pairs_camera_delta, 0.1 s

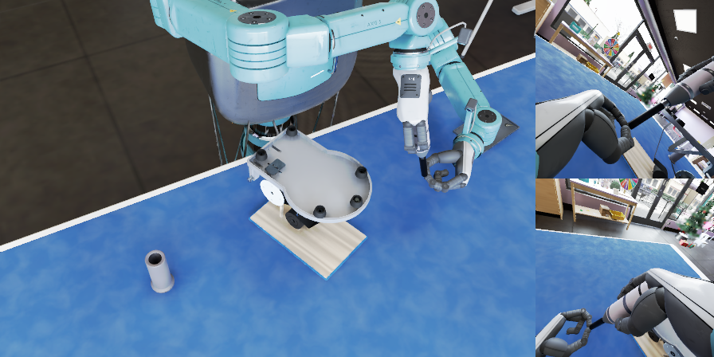R 286 -81 983, 32 54 78, -30 84 -46, 27, tips 7 28 123, 24 68 125, 6 71 125. L 322 -3 1102, -97 22 -9, -23 -78 59, 0, tips 17 -41 106, 19 -54 107, 6 -45 63. Base. Camera 980, 0 -63 -78

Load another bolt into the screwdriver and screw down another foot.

R: position x=+1 y=+1 z=+2 rotation rx=+0.1 ry=+0.0 rz=+0.0 grip=-15 thumb thumb_x=+5 thumb_y=+16 thumb_z=-4 index index_x=-1 index_y=-8 index_z=-2 middle middle_x=+0 middle_y=-9 middle_z=-3 | L: rotation rx=-0.2 ry=+0.1 rz=+0.0 thumb thumb_x=+3 thumb_y=-13 thumb_z=-7 index index_x=+4 index_y=+15 index_z=-12 middle middle_x=+0 middle_y=+0 middle_z=+0
